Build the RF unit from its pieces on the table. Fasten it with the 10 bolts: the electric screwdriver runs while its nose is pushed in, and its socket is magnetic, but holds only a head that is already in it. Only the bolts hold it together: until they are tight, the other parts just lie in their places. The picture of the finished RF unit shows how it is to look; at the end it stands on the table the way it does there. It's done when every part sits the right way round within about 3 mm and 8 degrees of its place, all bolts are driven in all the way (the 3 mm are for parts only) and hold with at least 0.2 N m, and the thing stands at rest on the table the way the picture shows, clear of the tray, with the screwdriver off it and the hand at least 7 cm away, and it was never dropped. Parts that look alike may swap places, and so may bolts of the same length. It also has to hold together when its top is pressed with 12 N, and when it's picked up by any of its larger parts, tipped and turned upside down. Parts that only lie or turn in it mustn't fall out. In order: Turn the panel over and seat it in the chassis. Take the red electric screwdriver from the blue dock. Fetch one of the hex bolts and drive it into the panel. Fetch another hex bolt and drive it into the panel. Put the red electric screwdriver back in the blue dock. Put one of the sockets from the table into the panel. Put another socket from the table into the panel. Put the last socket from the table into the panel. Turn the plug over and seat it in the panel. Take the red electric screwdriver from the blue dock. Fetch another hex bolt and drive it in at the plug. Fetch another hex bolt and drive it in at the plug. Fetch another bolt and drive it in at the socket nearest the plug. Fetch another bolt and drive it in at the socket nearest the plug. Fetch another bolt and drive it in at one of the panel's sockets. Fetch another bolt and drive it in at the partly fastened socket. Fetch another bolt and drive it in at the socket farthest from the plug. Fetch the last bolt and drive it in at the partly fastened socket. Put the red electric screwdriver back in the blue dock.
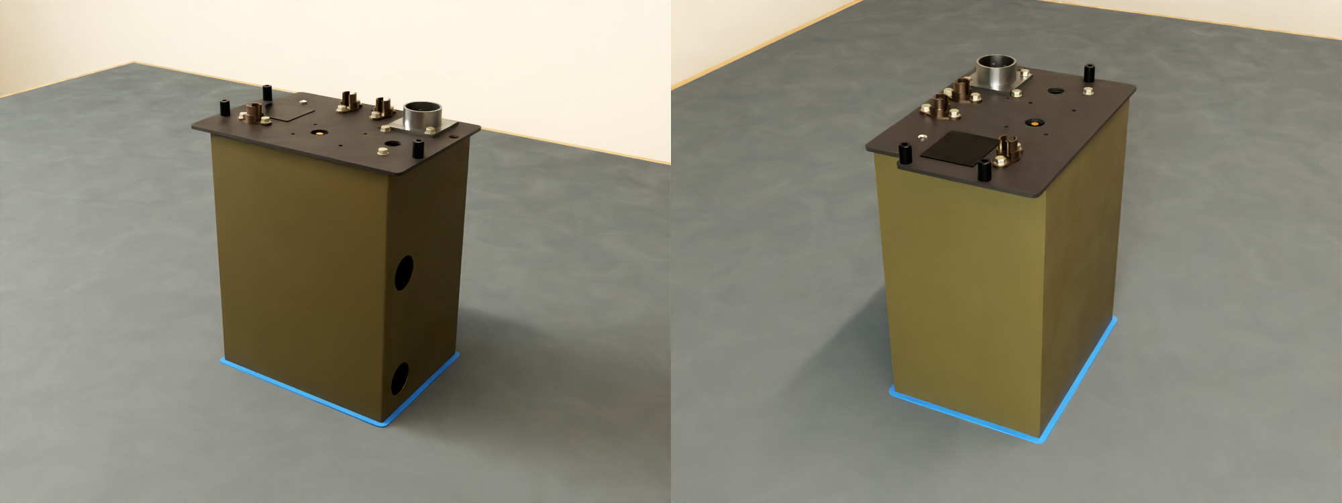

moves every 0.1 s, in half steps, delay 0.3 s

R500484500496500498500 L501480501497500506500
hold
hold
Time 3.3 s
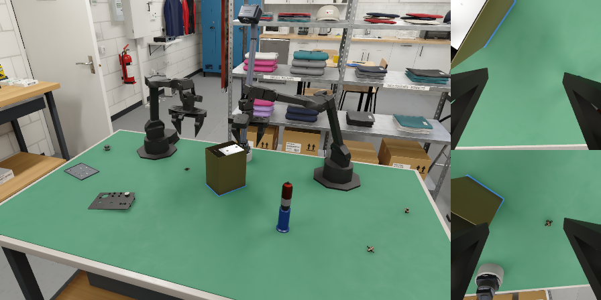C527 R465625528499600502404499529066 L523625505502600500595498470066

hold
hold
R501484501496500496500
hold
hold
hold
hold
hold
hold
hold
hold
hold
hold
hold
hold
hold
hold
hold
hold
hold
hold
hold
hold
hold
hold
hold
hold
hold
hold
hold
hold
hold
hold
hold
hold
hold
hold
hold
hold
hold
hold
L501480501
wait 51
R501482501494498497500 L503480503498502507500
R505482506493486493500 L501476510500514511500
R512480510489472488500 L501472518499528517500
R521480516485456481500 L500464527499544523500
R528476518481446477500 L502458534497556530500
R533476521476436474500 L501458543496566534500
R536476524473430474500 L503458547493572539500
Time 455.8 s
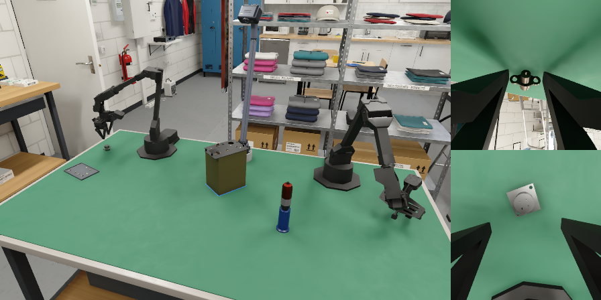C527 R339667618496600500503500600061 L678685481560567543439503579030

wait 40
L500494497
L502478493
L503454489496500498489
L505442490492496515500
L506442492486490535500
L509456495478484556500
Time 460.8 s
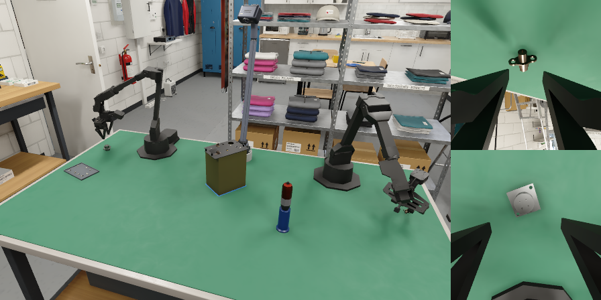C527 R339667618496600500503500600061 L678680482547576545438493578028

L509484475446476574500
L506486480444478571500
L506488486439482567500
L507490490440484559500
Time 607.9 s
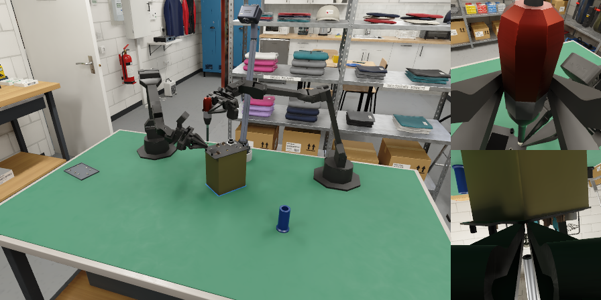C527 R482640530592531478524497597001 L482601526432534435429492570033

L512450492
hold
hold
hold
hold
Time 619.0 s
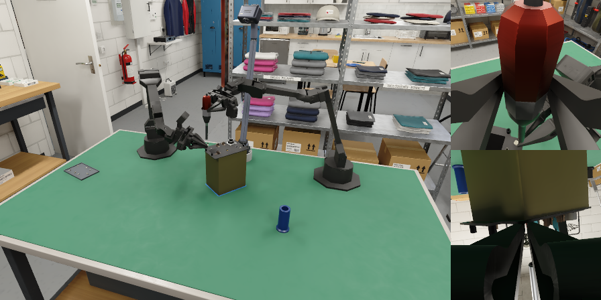C527 R482640530592531478524497597001 L481600528431534436430492571033

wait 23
L512454495
L516452496
L519452494
L520450492
L520448492
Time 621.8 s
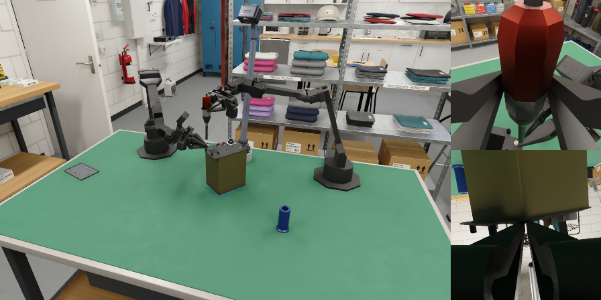C527 R482640530592531478524497597001 L481600527431534436430492571033

L521446494
L521446494
L520446495
L517446495
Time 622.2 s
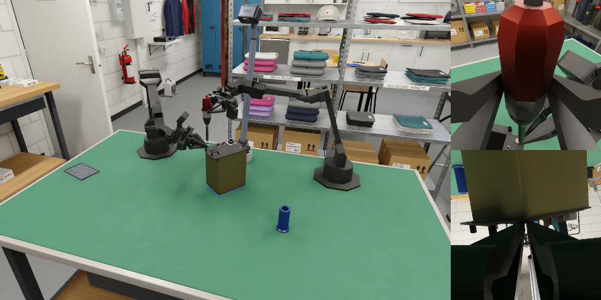C527 R482640530592531478524497597001 L481601527432535436430493571033

L516446496
L517450495
L519452494
L517446489
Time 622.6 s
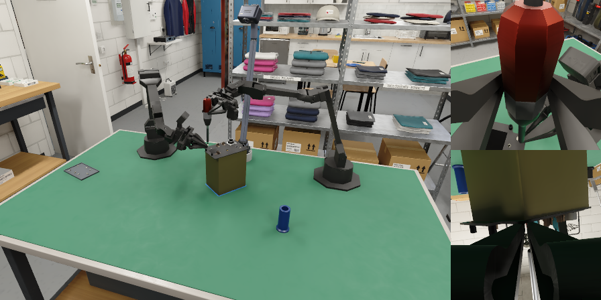C527 R482640530592531478524497597001 L481603527432535436430493571033

L515442484
L515440481
L515442481
L515444489
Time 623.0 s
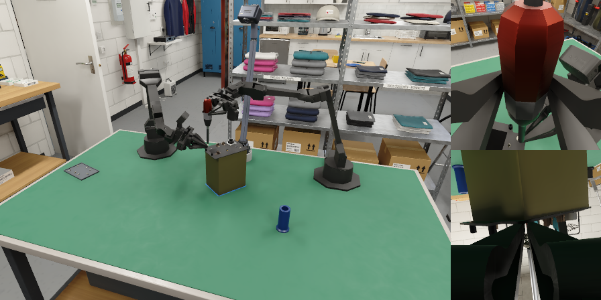C527 R482640530592531478524497597001 L482603527431534436430492571033

L514448498
L514448503
hold
hold
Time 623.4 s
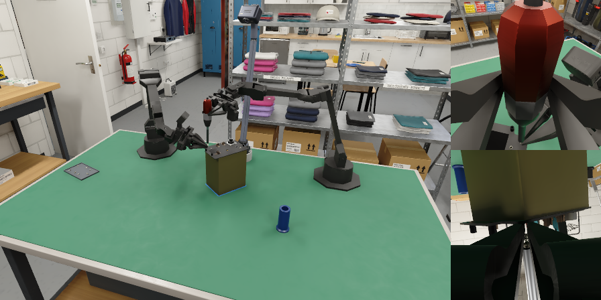C527 R482640530592531478524497597001 L482603526431535436430493571033

hold
hold
L513448502
hold
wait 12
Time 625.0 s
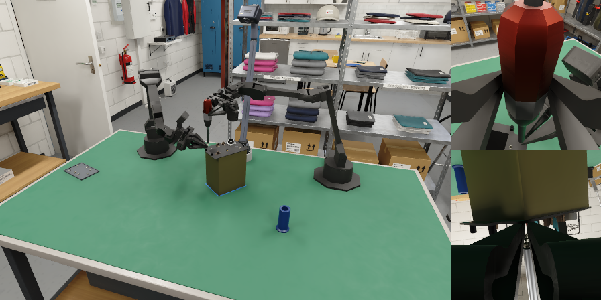C527 R482640530592531478524497597001 L482603526432535436430492571033

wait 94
L513448499
L513450496
L513450493
L510448488
L510446485
L513446482
L515448486
L517454495
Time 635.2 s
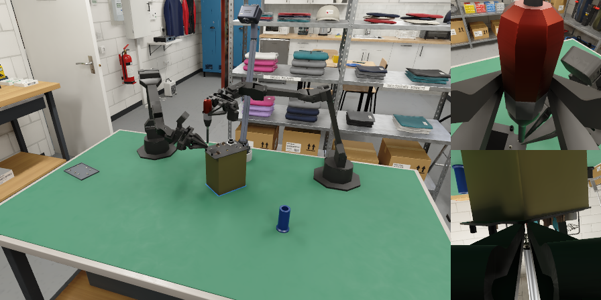C527 R482640530592531478524497597001 L482603526431534436430492571033

L517456501
hold
hold
hold
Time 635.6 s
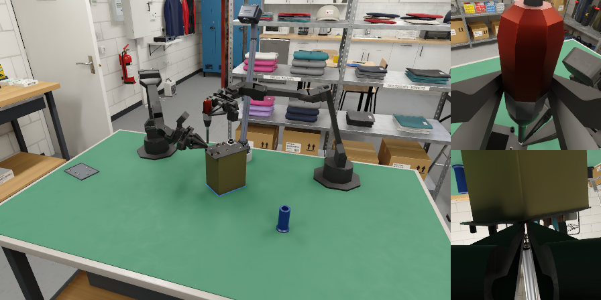C527 R482640530592531478524497597001 L482603526431534436430492571033

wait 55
L513456502
hold
hold
hold
hold
hold
L511458503
hold
L510458505
L510460505
L508462506
L507462505
L507460505
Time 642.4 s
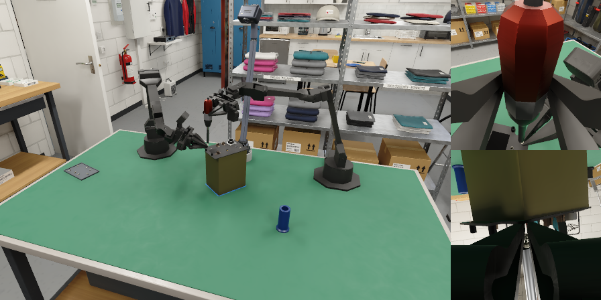C527 R482640530592531478524497597001 L482603526431534436430492571033

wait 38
L508458503
L508458500
L509460497
L508464503
L508466506
L507466507
L508466506
L510464505
L513460505
hold
hold
hold
hold
hold
hold
hold
hold
hold
hold
hold
hold
hold
hold
hold
hold
hold
hold
hold
hold
hold
hold
hold
hold
hold
hold
hold
hold
hold
hold
hold
hold
hold
hold
hold
hold
L510460505
L507460505
L508460506
hold
L508458509
hold
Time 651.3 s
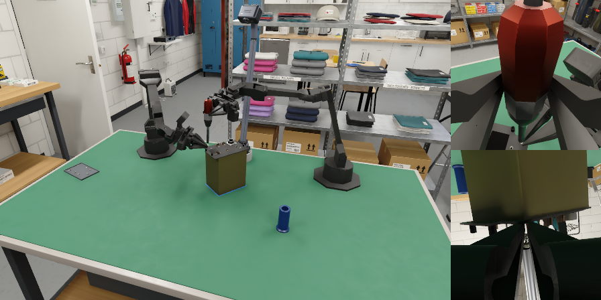C527 R482640530592531478524497597001 L482603526431533435430491570033

L510458507
L510456505
L511456500
L513454496
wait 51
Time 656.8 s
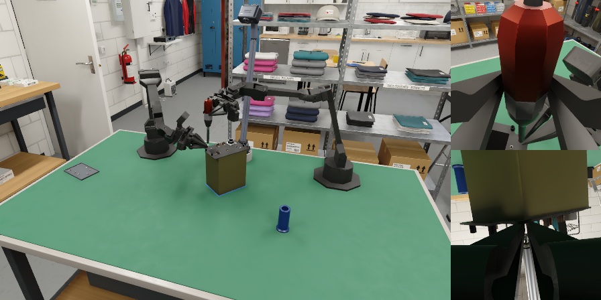C527 R482640530592531478524497597001 L482603526431534436430492571033

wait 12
L513456496
L513466502
L511476503
L513486502
L511494498
L510498496
L507500496
L507502496
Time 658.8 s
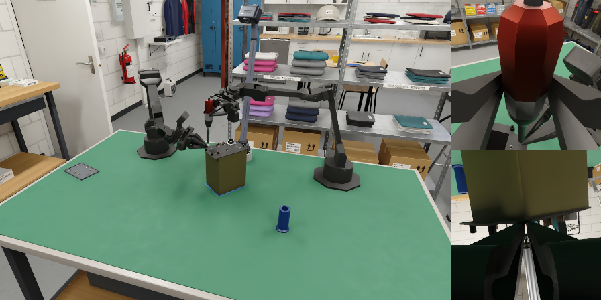C527 R482640530592531478524497597001 L483604526431532436430491571033

L506504495
L506506495
L504506496
L503506497
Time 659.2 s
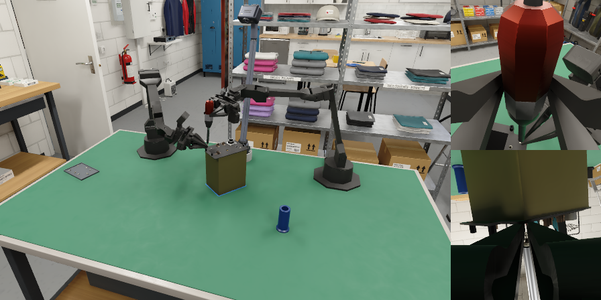C527 R482640530592531478524497597001 L483604526430531436431490571033

L502500496
L500490494
L499478493
L497472497
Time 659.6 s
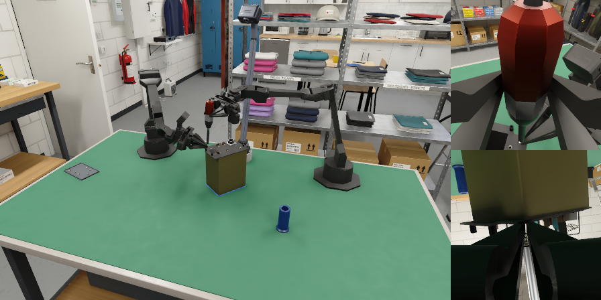C527 R482640530592531478524497597001 L483605526429530436431489571033

L496470498
L499470499
hold
hold
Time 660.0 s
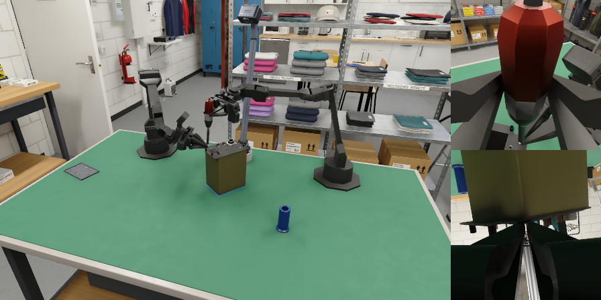C527 R482640530592531478524497597001 L483604526430532436431490571033

hold
hold
hold
hold
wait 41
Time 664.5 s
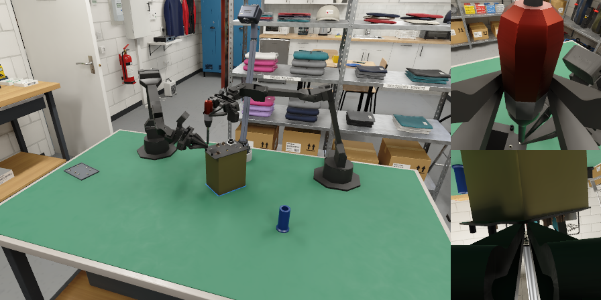C527 R482640530592531478524497597001 L482604526431533436430491571033

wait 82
L503468500
L503456500
L501444499
L501436499
L501430499
L503432497
L504434496
L504434496
